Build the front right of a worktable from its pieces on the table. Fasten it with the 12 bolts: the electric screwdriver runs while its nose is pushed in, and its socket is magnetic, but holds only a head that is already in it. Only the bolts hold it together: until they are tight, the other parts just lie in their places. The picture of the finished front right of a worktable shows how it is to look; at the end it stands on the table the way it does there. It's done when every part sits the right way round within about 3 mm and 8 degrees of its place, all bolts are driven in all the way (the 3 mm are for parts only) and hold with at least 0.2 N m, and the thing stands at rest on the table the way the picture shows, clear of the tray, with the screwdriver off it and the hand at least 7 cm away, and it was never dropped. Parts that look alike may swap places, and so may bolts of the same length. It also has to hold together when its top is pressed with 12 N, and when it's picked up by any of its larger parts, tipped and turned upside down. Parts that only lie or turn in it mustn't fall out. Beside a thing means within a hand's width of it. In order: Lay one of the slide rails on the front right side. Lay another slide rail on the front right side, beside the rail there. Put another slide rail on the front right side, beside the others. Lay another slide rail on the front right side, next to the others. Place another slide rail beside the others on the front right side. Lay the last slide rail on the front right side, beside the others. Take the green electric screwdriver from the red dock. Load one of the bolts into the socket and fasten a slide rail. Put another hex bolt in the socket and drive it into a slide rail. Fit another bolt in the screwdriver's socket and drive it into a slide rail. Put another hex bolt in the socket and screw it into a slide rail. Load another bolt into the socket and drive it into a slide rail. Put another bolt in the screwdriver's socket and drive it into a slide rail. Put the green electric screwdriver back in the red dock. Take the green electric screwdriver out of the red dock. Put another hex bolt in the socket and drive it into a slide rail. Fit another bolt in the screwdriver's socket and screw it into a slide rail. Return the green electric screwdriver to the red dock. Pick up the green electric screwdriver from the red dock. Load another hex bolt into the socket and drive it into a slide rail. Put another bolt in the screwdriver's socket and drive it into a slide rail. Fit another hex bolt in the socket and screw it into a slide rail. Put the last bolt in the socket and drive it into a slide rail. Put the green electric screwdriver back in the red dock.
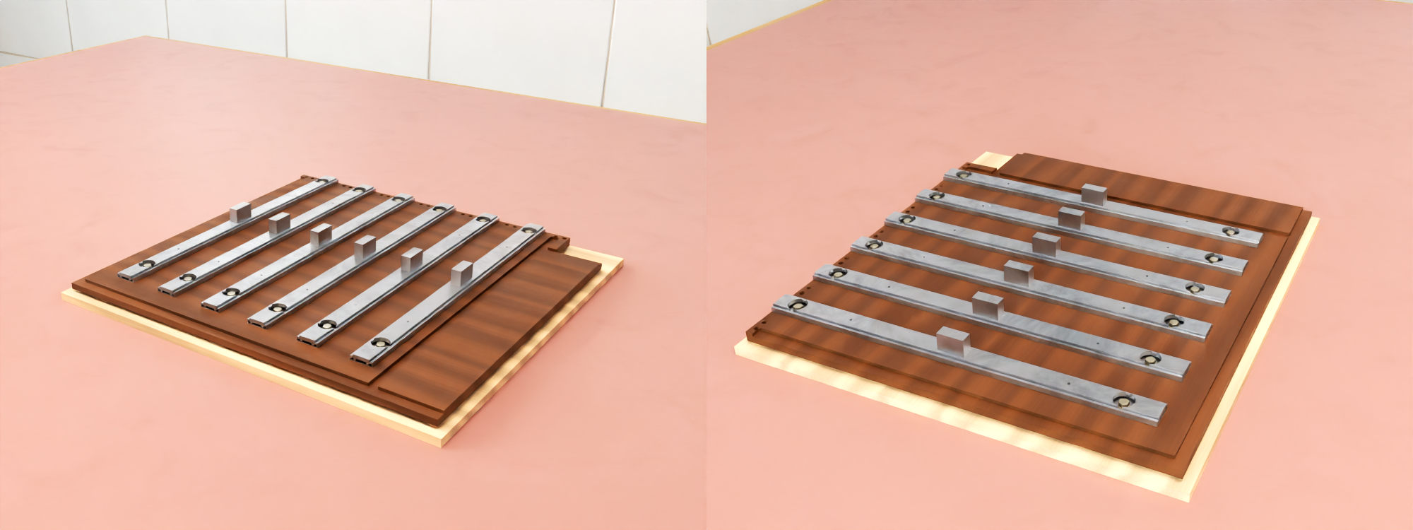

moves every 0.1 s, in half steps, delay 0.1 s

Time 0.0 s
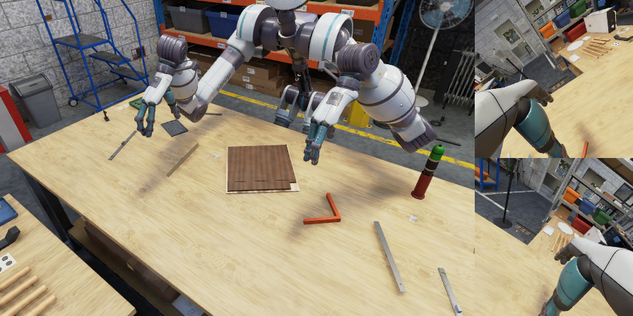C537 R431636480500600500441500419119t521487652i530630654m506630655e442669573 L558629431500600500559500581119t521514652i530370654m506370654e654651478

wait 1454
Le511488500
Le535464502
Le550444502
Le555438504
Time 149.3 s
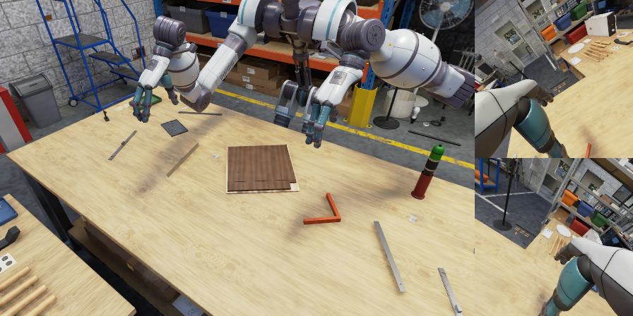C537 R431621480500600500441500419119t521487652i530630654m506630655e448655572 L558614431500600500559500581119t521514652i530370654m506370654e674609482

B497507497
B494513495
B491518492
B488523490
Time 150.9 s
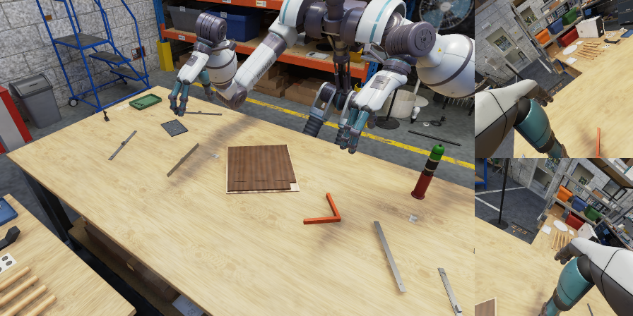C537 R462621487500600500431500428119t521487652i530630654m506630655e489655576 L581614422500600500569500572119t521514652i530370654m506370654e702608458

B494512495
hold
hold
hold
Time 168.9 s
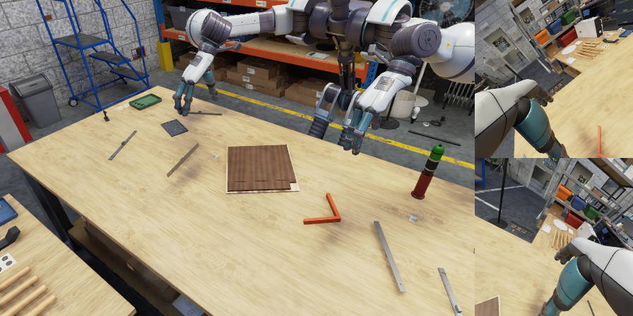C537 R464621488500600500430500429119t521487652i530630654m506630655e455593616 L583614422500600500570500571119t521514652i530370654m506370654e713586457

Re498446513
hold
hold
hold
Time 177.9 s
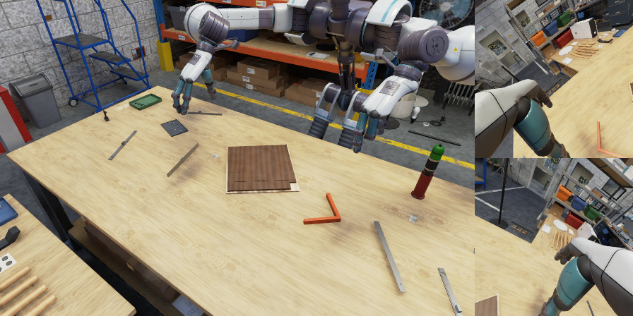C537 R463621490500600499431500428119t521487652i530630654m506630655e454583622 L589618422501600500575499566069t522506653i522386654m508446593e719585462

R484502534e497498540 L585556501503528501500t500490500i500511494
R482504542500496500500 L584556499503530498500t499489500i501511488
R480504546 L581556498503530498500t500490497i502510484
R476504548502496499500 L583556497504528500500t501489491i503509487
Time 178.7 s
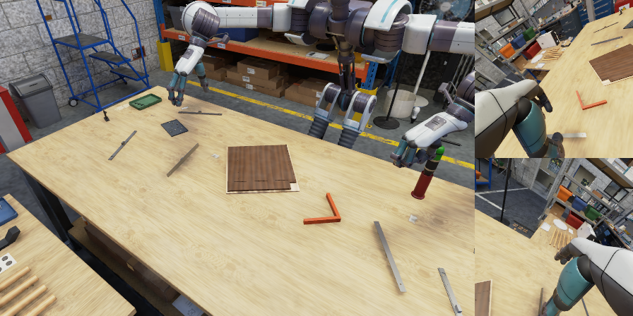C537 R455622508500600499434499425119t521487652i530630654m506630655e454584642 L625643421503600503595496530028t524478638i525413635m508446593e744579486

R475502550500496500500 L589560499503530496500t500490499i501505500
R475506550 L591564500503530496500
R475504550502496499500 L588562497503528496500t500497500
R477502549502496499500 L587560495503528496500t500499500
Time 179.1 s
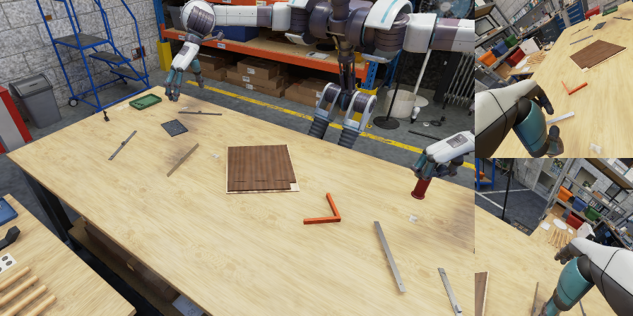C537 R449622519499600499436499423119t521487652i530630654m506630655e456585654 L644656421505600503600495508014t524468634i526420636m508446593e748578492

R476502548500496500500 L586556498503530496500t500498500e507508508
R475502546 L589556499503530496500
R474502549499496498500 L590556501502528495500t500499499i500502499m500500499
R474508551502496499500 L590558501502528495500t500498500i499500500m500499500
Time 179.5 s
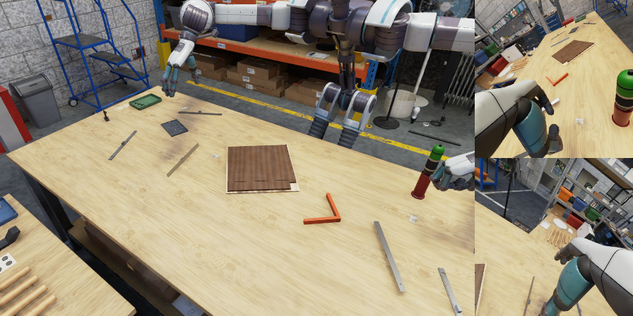C537 R444622529499600499438499421119t521487652i530630654m506630654e458585665 L663668420507600503599494487012t524465634i526420636m508446593e750579495

R473504550500496500500 L584554499500530496500m500500501
R477502549500496500500 L585556496502530495500i500499500m500500501
R479500548 L588558494502530495500
R480500543502498499500 L591558495502528495500
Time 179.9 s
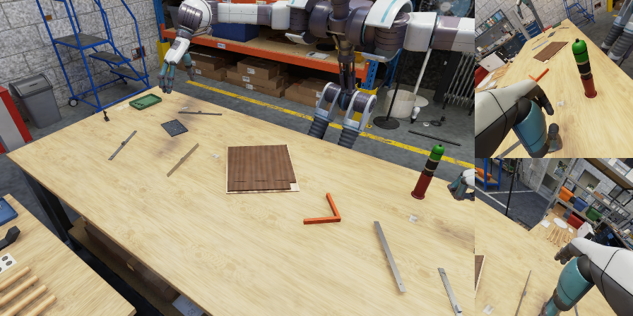C537 R439624540500600499441499419119t521487652i530630654m506630655e462585676 L682680420510600502594491466010t524464634i526420635m509446593e750579494

R480502538502496499500 L590558498502528495500e490512487
R484502532e512496530 L572558499501524497500
R488500527 L550556500501518497500
R487492521498498501500 L527548499500510496500
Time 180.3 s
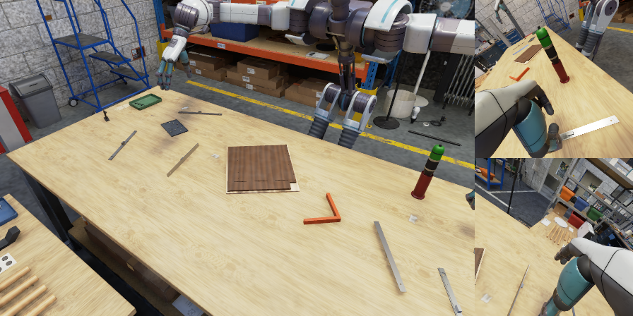C537 R435625549500600500443500418119t521487652i530630654m506630655e465586683 L701693420511599501585491448010t524463634i526420635m509446593e748582491

R488504520 L510546501
R493502513 L499526498
hold
hold
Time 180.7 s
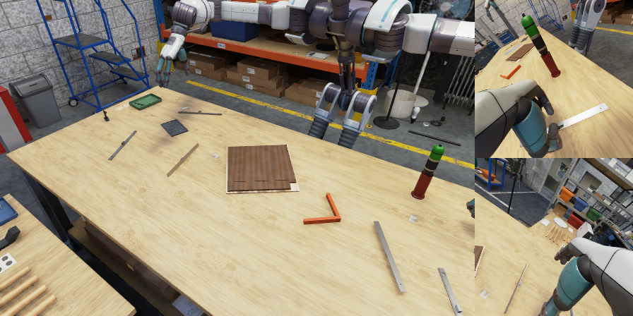C537 R433624553499600499443499418119t521487652i530630654m506630655e467585687 L704702419513599500582489444010t524463634i526420635m509446593e745583487

hold
hold
hold
hold
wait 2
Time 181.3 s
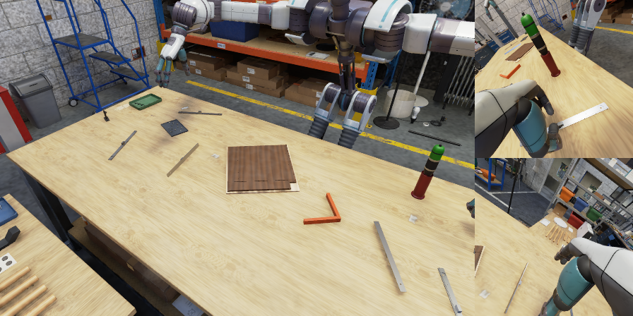C537 R433624553499600499443499418119t521487652i530630654m506630655e467585687 L704702419513599500582489444010t524463634i526420635m509446593e745583487

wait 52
L501506502
L501518506
L502528508
L504530507
L502528503
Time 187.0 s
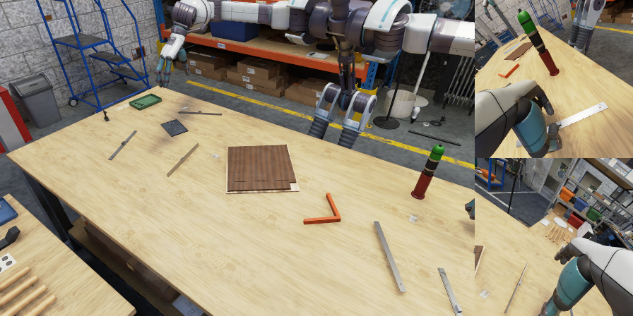C537 R433624553499600499443499418119t521487652i530630654m506630655e467585687 L704705420513599500582489444010t524463634i526420635m509446593e744583486

L500522500
L502516499
hold
hold
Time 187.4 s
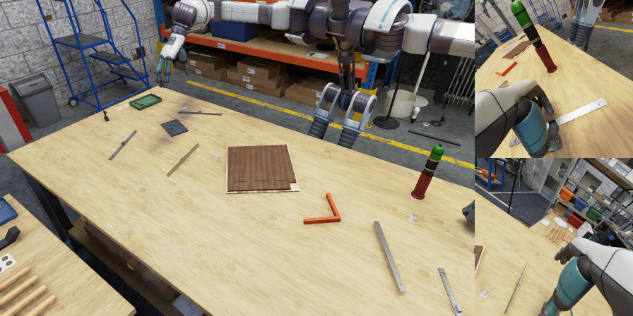C537 R433624553499600499443499418119t521487652i530630654m506630655e467585687 L705710420513599500582489444010t524463634i526420635m509446593e743584484

hold
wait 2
Lt500498499i500502500
Lt500495499i500505500
hold
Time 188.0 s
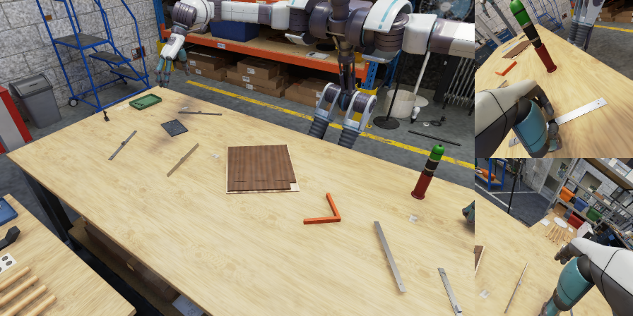C537 R433624553499600499443499418119t521487652i530630654m506630655e467585687 L705710421513599500582489444009t524463633i526421635m509446593e743584484

Li501505500
Lt500498500i501505500
Lt500498500i501505500
Lt500497500i500505500
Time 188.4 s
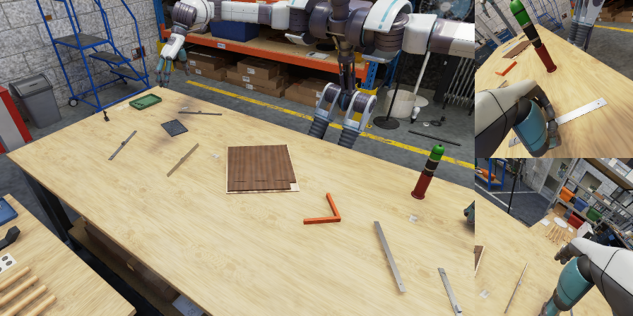C537 R433624553499600499443499418119t521487652i530630654m506630655e467585687 L705710421513599500582489444001t524458633i527428635m509446593e743584484

Lt500497500i500505500
Lt500496500i500505500
Lt500496500
Lt500499499i500501499m500500499
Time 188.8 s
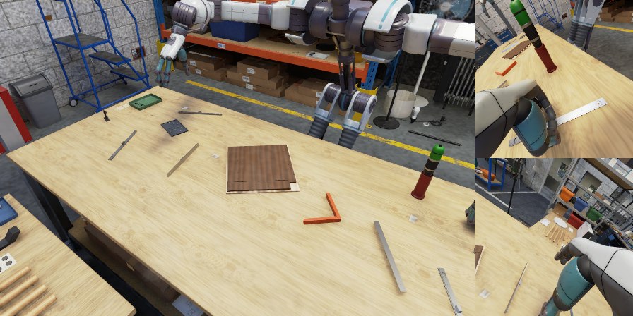C537 R433624553499600499443499418119t521487652i530630654m506630655e467585687 L705710421513599500582489444000t524456633i527432636m509446593e743584484

Lt501498498i501503497m500500497
Lm500501496
Lt501496499i501505498m500501496
Lt501495499m500500496
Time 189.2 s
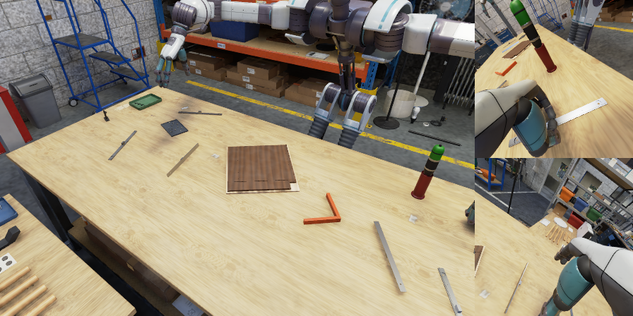C537 R433624553499600499443499418119t521487652i530630654m506630655e467585687 L705710421513599500582489444000t524456633i528432635m509446590e743584484

Lt500494498i501506497m500500496
Li501506497m500500496
L500502500t501493497i501507496m500500496
Lm500500496
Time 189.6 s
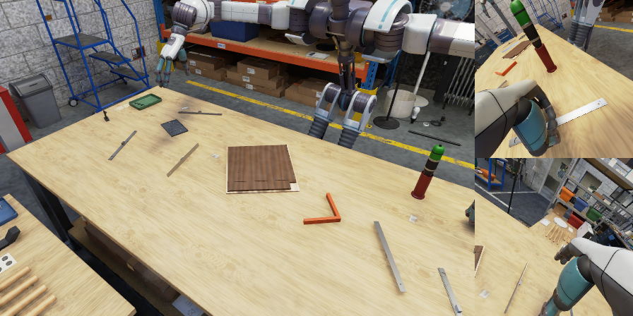C537 R433624553499600499443499418119t521487652i530630654m506630654e467585687 L705710421513599500582489444000t524455633i528433636m509446585e743584484

Li502508496m500500496
Lm500499497
Lm500499498
Lm500499498
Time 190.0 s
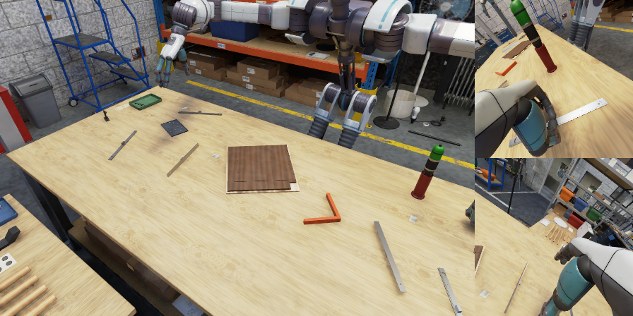C537 R433624553500600499443499418119t521487652i530630654m506630655e467585687 L705710420513599500582489444000t525455633i529433636m509445580e743584484

Lt500492497i500507496m500499498
hold
hold
hold
hold
hold
hold
hold
hold
hold
hold
hold
Lt502492497
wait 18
L500494500
L500476500
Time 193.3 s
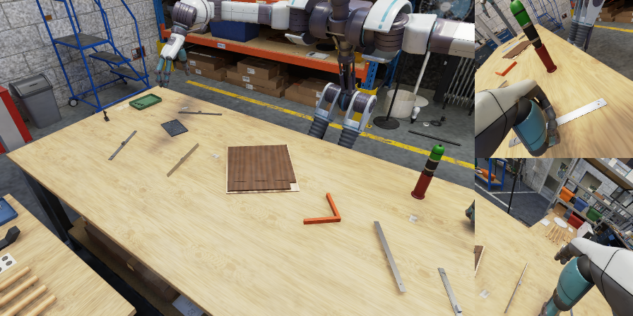C537 R433624553499600499443499418119t521487652i530630654m506630655e467585687 L705710421513599500582489444000t524455634i527433636m509444578e743584484

L500456500
L501438497e521492530
Re500498500 L489430488501500502500
L467434470501502502500
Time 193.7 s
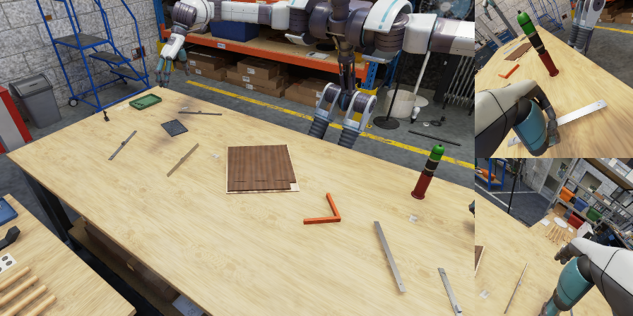C537 R433624552499600499443499418119t521487652i530630654m506630654e466586687 L705702420513599500582489444000t524455634i527433636m509444578e746583488

R497494499500500500500 L443446451
L428468440502504499500
L419476433
L414482436500504500500
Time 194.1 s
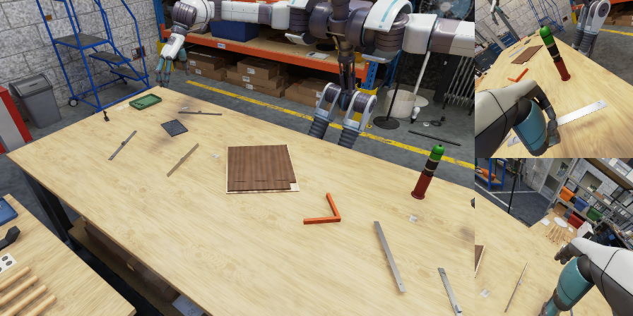C537 R433624553500600500443500418119t521487652i530630654m506630654e467585687 L695690412512599500581490443000t524455634i527433636m509444578e742583484

L414482440499506498500
L411482447499506498500t502492496
L404482455498508501500
L397484468498510501500
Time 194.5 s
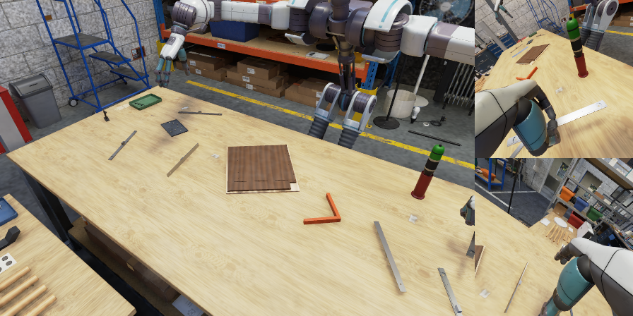C537 R433623553500600500443500418119t521487652i530630654m506630654e466585687 L676686399513599500579490440000t524455634i527433636m509444578e730588471

L395484483500510500500
L393486498499512498500e452504463
L393488514498512501500
L387486524498514501500
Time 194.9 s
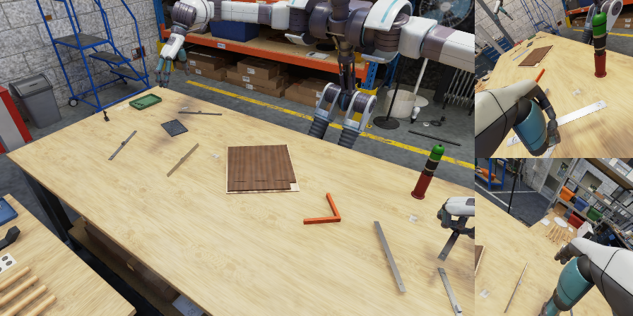C537 R433624553500600500443500418119t521487652i530630654m506630654e466585687 L654683394513599499574490434000t524455634i527433636m509444578e719591462

L391492535500516500500
L400502546500516500500
L405506555500516500500
L410506561501514502500
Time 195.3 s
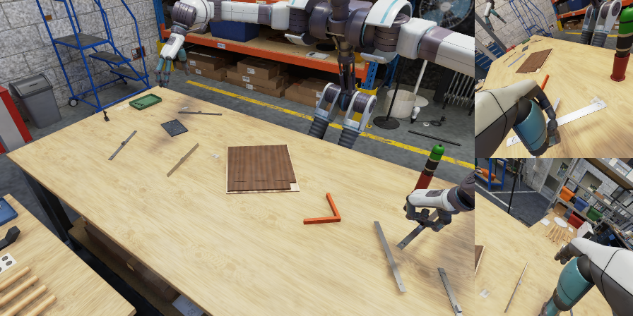C537 R433624553500600500443500418119t521487652i530630654m506630655e466585687 L631682401513599497566489426000t524455634i527433636m509444578e711592456

L412504565501514502500e468502484
L412500567501514502500
L409496567501514502500
L414502568500514500500e456506479
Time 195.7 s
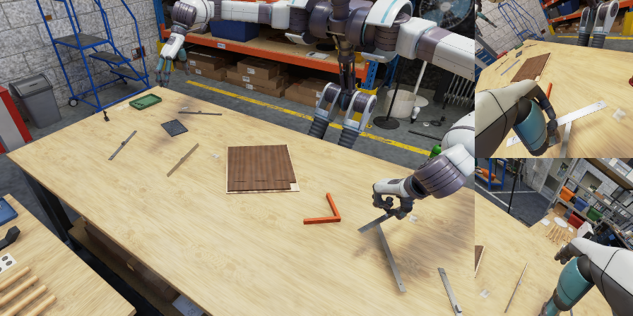C537 R433623553500600500443499418119t521487652i530630654m506630654e467584687 L612682415512599495558489419000t524455634i527433636m509444578e704593453

L417498565500514500500
L418498566501514502500
L420500570501514502500e450506480
L422504573501514502500
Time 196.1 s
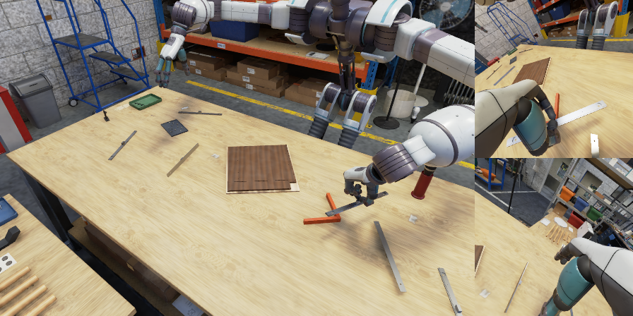C537 R433624553500600500443500418119t521487652i530630654m506630654e467584687 L593683429512599494549489413000t524455634i527433636m509444578e694595448

L422504573501514502500
L421508576501514502500e435508481
L421510576500512500500
L422512578500512500500
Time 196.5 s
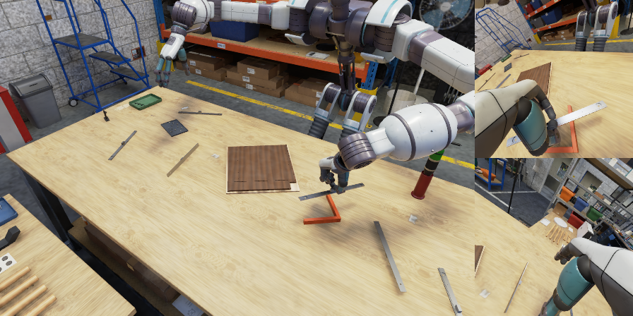C537 R433623553500600500443500418119t521487652i530630654m506630654e466585687 L576684445511599493540489409000t524455634i527433636m509444578e681597444

L427514582501512502500e429516487
L429514586501512502500
L430512585501512502500e424512492
L431510586501512502500
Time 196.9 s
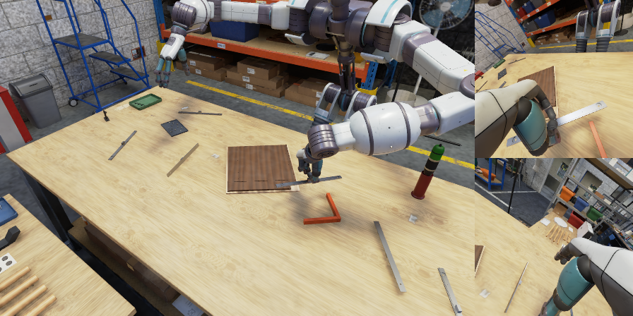C537 R433624553500600500443500418119t521487652i530630654m506630654e466585687 L560687462511599492531489406000t524455634i527433636m509444578e665600441

L431508586501510502500
L431508586500510500500e416514501
L430506585500512500500
L430506585501512502500e408510508
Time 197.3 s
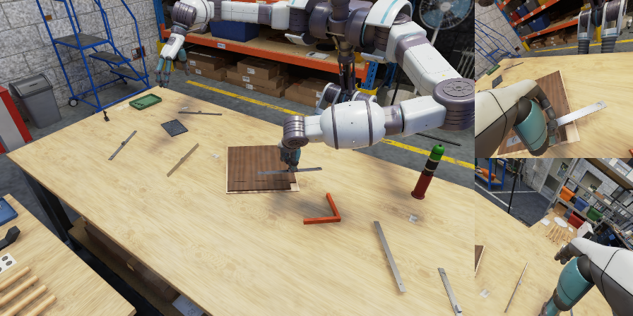C537 R433624553500600500443500418119t521487652i530630654m506630655e466585687 L545689481510599491523489403000t524455634i527433636m509444578e647603440

L431510586501510502500
L431506586501510502500e407512518
L437512581501510502500
L447526566501510502500
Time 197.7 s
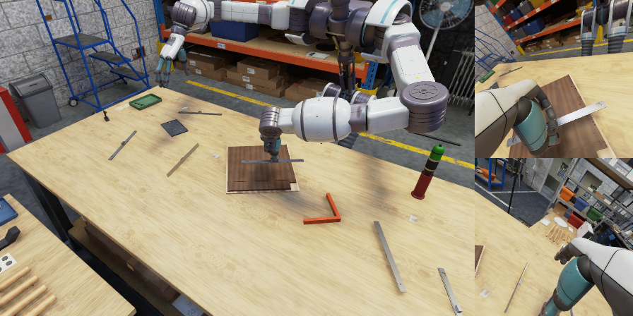C537 R433624553500600500443500418119t521487652i530630654m506630654e466585687 L530691499510599491515489402000t524455634i527433636m509444578e627606443

L465540545500508500500
L483540519e472520511
L497532502
L502516499
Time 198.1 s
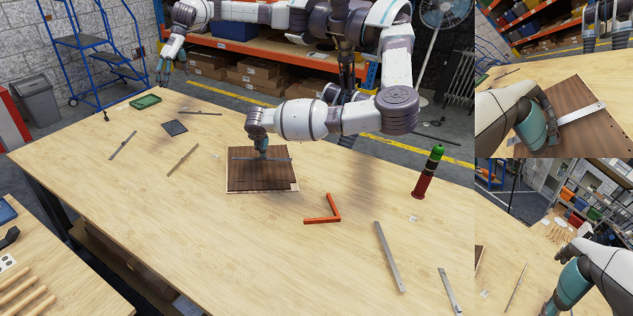C537 R432624553500600500443500418119t521487652i530630654m506630654e467585687 L522698509509599490510489401000t524455634i527433636m509444578e614611447

hold
hold
hold
hold
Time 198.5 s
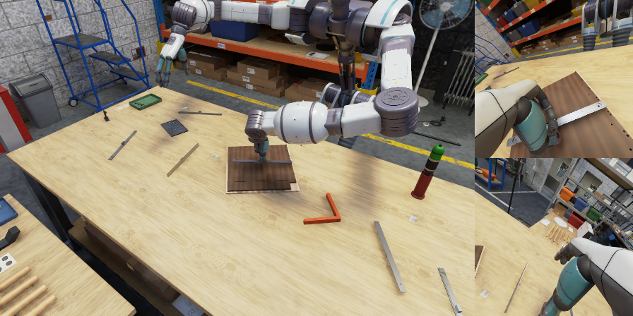C537 R433623553500600500443500418119t521487652i530630654m506630655e467585687 L522700509509599490510489401000t524455634i527433636m509444578e614612447

hold
hold
hold
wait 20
Lt501492495
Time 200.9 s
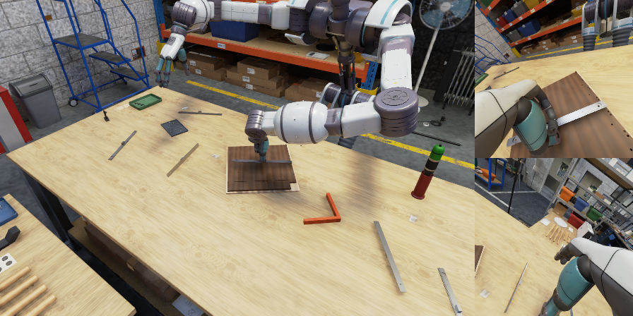C537 R433624553500600500443500418119t521487652i530630654m506630654e467585687 L522700509509599490510489401000t524455634i527433636m509444578e614612447

hold
hold
Lt501492496
hold
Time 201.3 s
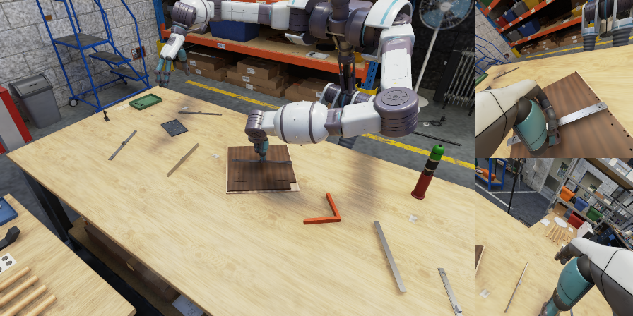C537 R433624553500600500443500418119t521487652i530630654m506630654e467585687 L522700509509599490510489401000t524455633i527433636m509444578e614612447

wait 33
L501500502
L501508502
L504518503
L504522503
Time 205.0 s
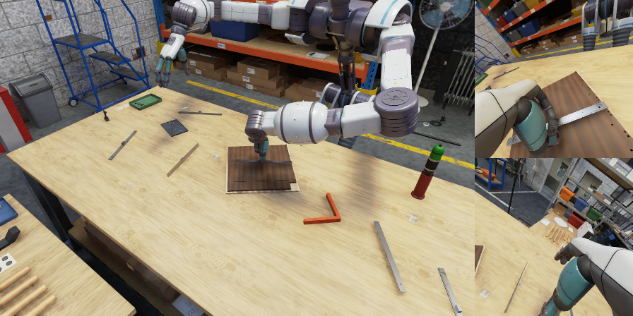C537 R433624553500600500443500418119t521487652i530630654m506630655e467585687 L522701510509599490510489401000t524455634i527433636m509444578e614613448

L501520502
L500516500
L502512499e497500502
L502506499
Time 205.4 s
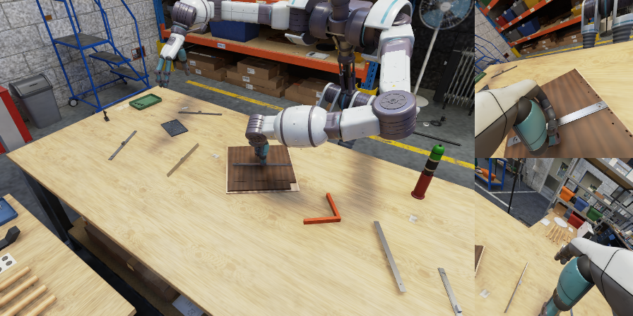C537 R433624553500600500443500418119t521487652i530630654m506630655e467585687 L523705510509599490510489401000t524455634i527433636m509444578e614615448

L500502500
hold
hold
hold
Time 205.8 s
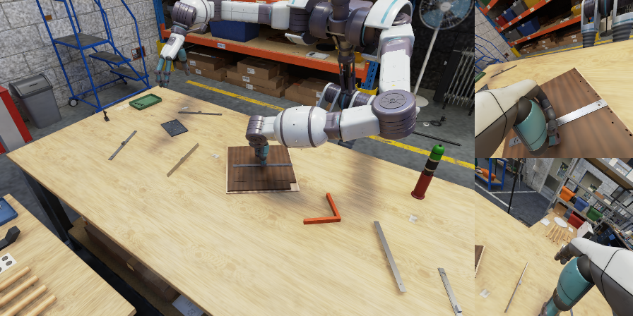C537 R433624553500600500443500418119t521487652i530630654m506630655e467585687 L523706510509599490510489401000t524455634i527433636m509444578e614615448

hold
Lt501496498i501504498
Lt500499500i500501500
Lt500501500i500499500
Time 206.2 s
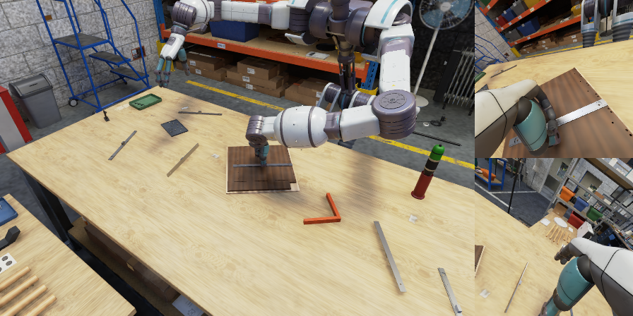C537 R433624553500600500443500418119t521487652i530630654m506630654e467585687 L523706510509599490510489401000t524455634i528433636m509444578e614615448

hold
Lt500502500i500498500
Lt500502500i500498500
Lt500505500i499495500m500500501
Lt500505500i499492500m500501506
Lt500503500m500502509
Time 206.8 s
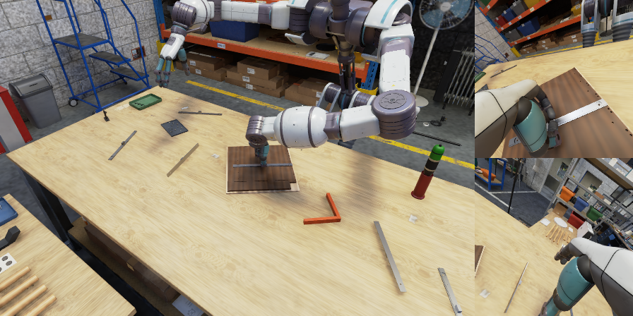C537 R433624553500600500443500418119t521487652i530630654m506630654e467585687 L523706510509599490510489401002t524459634i527429636m509444579e614615448

Lt500500499m500502509
Li500499499m500500507
Lt500499500m500499505
Lm500499504
